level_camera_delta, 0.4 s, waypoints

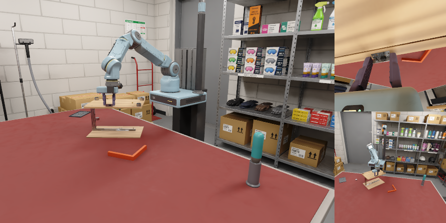R -288 255 1123, -1 100 -7, 100 1 -2, 36. Base. Camera 450, 0 26 97, 100 -1 0

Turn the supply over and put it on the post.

R501503501500500499494 B500500500
